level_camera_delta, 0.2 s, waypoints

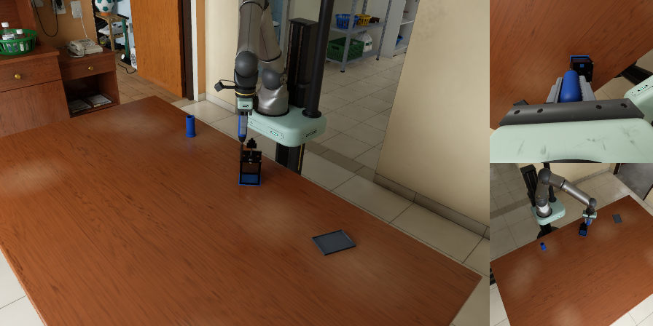R 18 613 1210, -1 100 0, -4 0 100, 31. Base. Camera 848, 2 53 85, 100 -4 0

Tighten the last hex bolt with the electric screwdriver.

R500500500501500500490
